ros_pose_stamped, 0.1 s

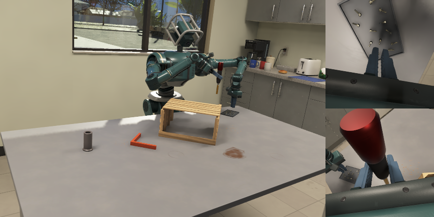R 476 6 298, 54 68 -49, 78 -62 0, 29. L 371 281 55, 0 0 -100, -99 15 0, 8. Base. Camera 1801 -1319 589, -79 54 -28, 54 84 8
right_pose: {position: {x: 0.4758, y: 0.0063, z: 0.2981}, orientation: {x: -0.778, y: -0.375, z: -0.454, w: 0.218}}
right_gripper: {position: 0.0293}
left_pose: {position: {x: 0.3709, y: 0.2808, z: 0.0548}, orientation: {x: -0.651, y: 0.759, z: 0.000, w: 0.002}}
left_gripper: {position: 0.0076}
base: {forward: 0.0000, left: 0.0000, turn_left: 0.000}

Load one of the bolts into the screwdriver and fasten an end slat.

right_pose: {position: {x: 0.4755, y: 0.0061, z: 0.2990}, orientation: {x: -0.778, y: -0.375, z: -0.454, w: 0.219}}
right_gripper: {position: 0.0001}
left_pose: {position: {x: 0.3709, y: 0.2805, z: 0.0551}, orientation: {x: -0.650, y: 0.760, z: 0.001, w: 0.002}}
left_gripper: {position: 0.0088}
base: {forward: 0.0000, left: -0.0001, turn_left: 0.000}
